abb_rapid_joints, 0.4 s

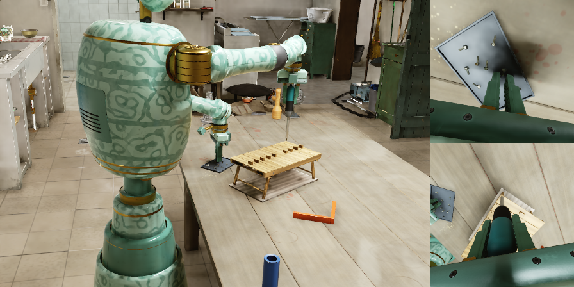R joints 94 10 -89 41 -126 109 -49, 627 -146 1048, 0 0 -100, 71 -71 0, 31. L joints 53 15 -77 77 79 -97 63, 443 61 784, 0 0 -100, 45 89 1, 9. Torso joints 381. Base. Camera -816 -1275 1507, 64 69 -34, 74 -67 2
T_ROB_R: MoveAbsJ [94.4,10.2,-89.5,40.9,-125.7,109.0,-49.2], vmax, fine, tool0;
T_ROB_R: g_MoveTo 31.0;
T_ROB_L: MoveAbsJ [52.5,14.8,-77.3,76.7,79.5,-97.3,63.2], vmax, fine, tool0;
T_ROB_L: g_MoveTo 8.9;
Set_torso [381.0];
Set_base [0.0,0.0,0.0];

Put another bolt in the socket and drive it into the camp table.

T_ROB_R: MoveAbsJ [94.1,9.9,-89.4,40.6,-125.7,108.6,-49.0], vmax, fine, tool0;
T_ROB_R: g_MoveTo 0.0;
T_ROB_L: MoveAbsJ [52.6,14.8,-77.4,76.8,79.5,-97.4,63.4], vmax, fine, tool0;
T_ROB_L: g_MoveTo 11.9;
